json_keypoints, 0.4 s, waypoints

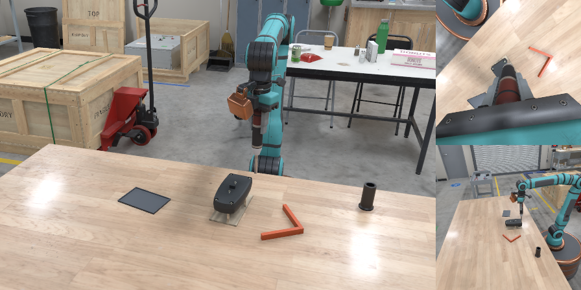R 474 14 263, 0 1 -100, 45 89 1, 33. Camera 1648 191 787, -87 -23 -44, -26 97 1
{"arm": {"points": [474.9, 13.2, 382.9, 462.4, -9.6, 262.8, 486.3, 37.9, 263.1]}}

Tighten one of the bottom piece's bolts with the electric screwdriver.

{"arm": {"points": [476.4, -9.8, 374.9, 472.1, -19.1, 254.9, 481.2, -1.1, 254.9]}}
